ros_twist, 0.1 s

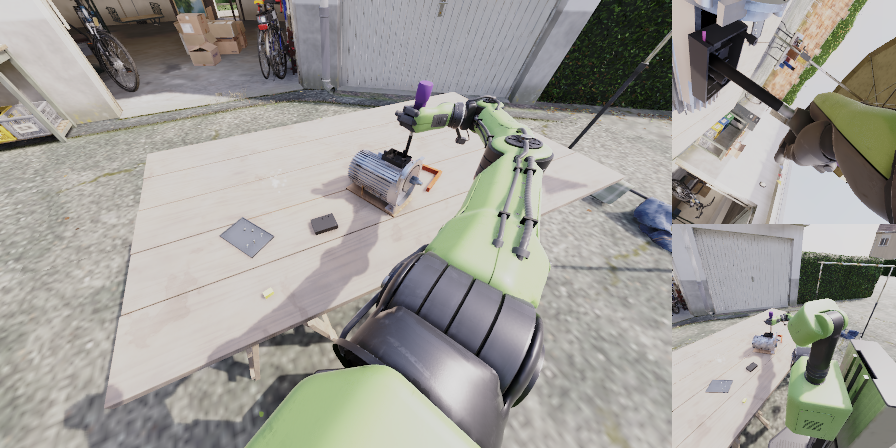R 416 -694 274, 99 -15 -4, 15 99 -5, 0, tips 11 59 120, 19 46 119, 5 46 75, -9 36 66. Base. Head -48 50. Camera 102 -59 575, 43 -48 -77, -74 -67 0

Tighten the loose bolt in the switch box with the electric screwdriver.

twist: {linear: {x: -0.006, y: 0.016, z: 0.031}, angular: {x: 0.01, y: 0.08, z: 0.11}}
gripper: {position: 0.000}
thumb: {thumb_x: 0.000, thumb_y: 0.000, thumb_z: 0.000}
index: {index_x: 0.000, index_y: 0.000, index_z: 0.000}
middle: {middle_x: 0.000, middle_y: 0.000, middle_z: 0.000}
ring: {ring_x: 0.000, ring_y: 0.000, ring_z: 0.000}
cmd_vel: {linear: {x: 0.000, y: 0.000}, angular: {z: 0.00}}
head: {pan: 0.00, tilt: 0.00}
